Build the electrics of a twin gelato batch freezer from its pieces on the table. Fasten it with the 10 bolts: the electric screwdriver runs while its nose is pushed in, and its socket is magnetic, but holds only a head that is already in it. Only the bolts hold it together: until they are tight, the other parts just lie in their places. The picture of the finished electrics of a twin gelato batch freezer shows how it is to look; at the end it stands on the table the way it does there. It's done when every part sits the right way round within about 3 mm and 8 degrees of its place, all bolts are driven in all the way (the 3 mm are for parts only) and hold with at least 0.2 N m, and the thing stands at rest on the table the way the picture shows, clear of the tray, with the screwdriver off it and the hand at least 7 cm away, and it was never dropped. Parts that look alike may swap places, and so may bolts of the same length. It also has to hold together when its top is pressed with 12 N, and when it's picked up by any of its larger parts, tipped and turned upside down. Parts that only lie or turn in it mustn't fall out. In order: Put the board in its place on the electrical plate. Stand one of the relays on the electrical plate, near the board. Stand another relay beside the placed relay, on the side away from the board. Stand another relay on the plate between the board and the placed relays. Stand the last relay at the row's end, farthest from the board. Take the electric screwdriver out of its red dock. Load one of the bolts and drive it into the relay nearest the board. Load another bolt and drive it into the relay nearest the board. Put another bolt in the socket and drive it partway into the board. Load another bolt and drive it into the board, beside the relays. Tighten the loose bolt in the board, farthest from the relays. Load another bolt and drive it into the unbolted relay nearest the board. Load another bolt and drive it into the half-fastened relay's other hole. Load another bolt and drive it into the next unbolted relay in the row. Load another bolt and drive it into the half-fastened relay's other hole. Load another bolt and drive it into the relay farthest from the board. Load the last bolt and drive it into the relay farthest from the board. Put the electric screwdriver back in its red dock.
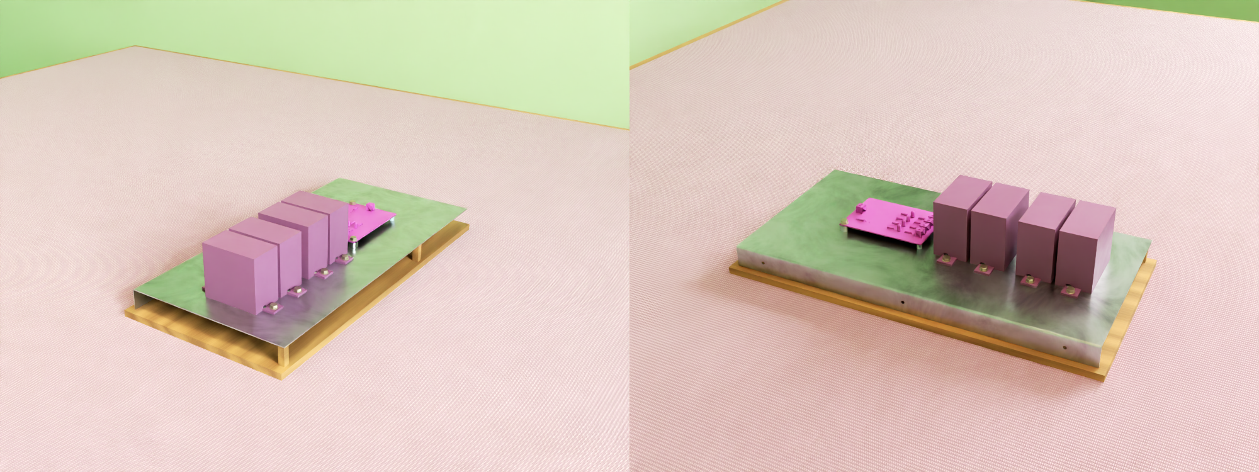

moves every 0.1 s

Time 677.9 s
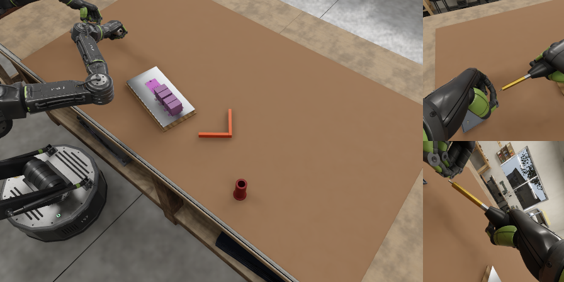C557 R394746540545587518538463585000t536565601i520536570m505535570r491530565l478530562e394716439 L357747560521585452436475428000t518459605i519449607m507456568r490458560l478460555e256716557

R513491481496501497500r498511490 L481510504507490505500t500500499i500499498m500500502r500500502l500500502
R519489471494502495500 L476512506508487505500t500504501i499494500m500500505r500499504l500500503
R523488463493503493500 L472515509509485506500t500506502i499493501m500500505r500500503
R526486459491503491500i501507486e508486471 L470516510510485506500m500501504r500500502l500500502
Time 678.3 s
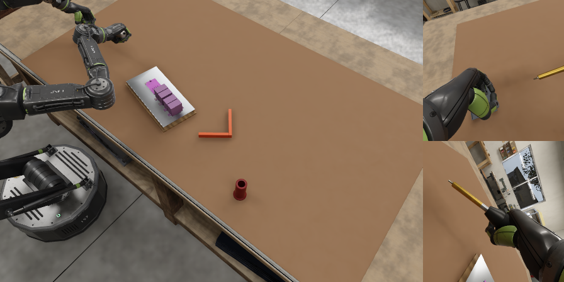C557 R402743528552585510537467587000t536565601i520536570m505535570r491531566l478530562e397713430 L347753564522592466452480414000t518462606i519444607m506456572r490458564l479460557e249717559

R526487458489503490500 L469516508510485505500m500500502
R526486459489503490500r499510488 L470517508510484504500t500501500i500499500m500500501r500501501l500501501
R526487460489503490500 L471519508510484503500r500501502l500501501
R527486460489503490500e502488472 L473518507510484502500
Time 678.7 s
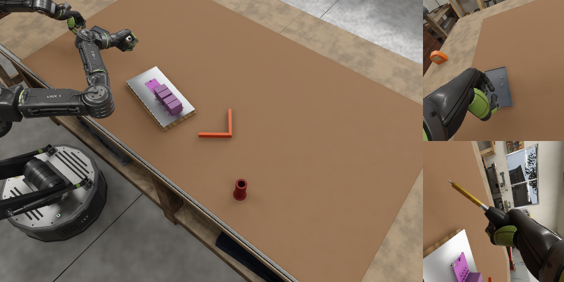C557 R414737510565576495536475590000t536565601i520536570m505535570r491531566l478530562e400708417 L335761568522596485475491404000t518465607i518442608m506457574r490459565l478460559e241719559

R526487460489504490500t499505497 L473519506509484502500
R526488459489504490500 L477518506508487502500
R527490457488504489500 L482518505506490501500
R526488457488504489500 L489514503504494500500
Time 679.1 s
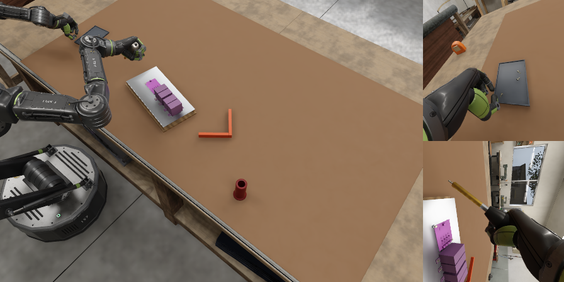C557 R427732491576562480537484591000t536566601i520536570m505535570r491531566l478530562e400704405 L325769571521598501495502400001t518465606i518442608m506457574r490459566l478461559e237722558

R524488458488504489500 L494510502502497500500
R524488458488504488500r499510487 L498506501
R525488458488504488500 L499502500
R525490458487504488500
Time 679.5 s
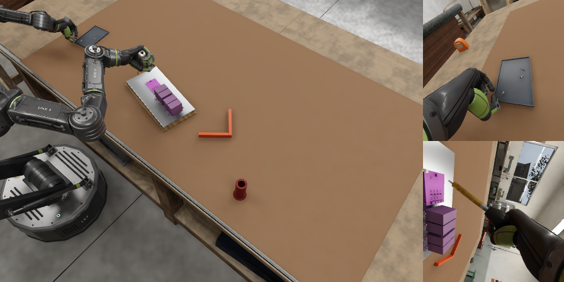C557 R439727472584542466541494591000t536566601i520536570m505535570r491531566l478530562e397703392 L324772572521598504498504400001t518465607i518442608m506457574r490459566l478461559e237724557

R525492457487504488500t498505498
R523494459487503488500m500508489
R521496463488503489500
R517502472490503491500
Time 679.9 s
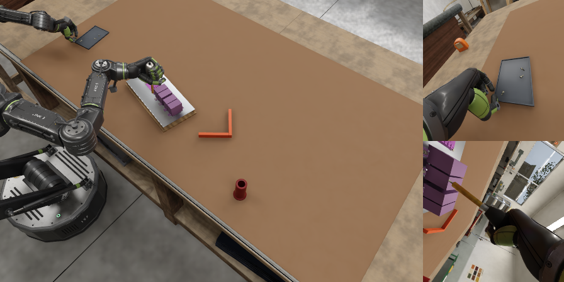C557 R449725456587521456544503590000t536565602i520536570m506535570r491531566l478530562e393703380 L324772572521598503497504400001t518465607i518442608m506457574r490459566l478461559e237724557

R513511482493502493500
R508517492496502495500
R503520499498501497500t497505497 L499499500
R500517502499500499500
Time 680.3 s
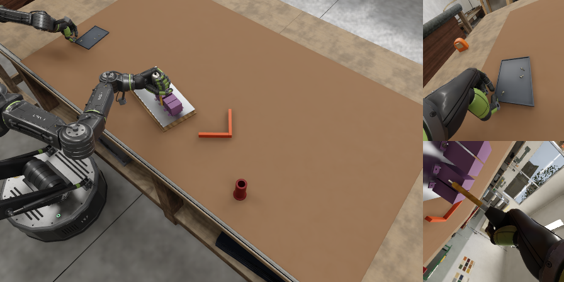C557 R455731450587508452548507588000t536565602i520536570m506535570r491531566l478530562e393705380 L324772572521598503497504400001t518465607i518442608m506457574r490459566l478461559e237724557

R499512502499500500500
R499505500
hold
R498498500
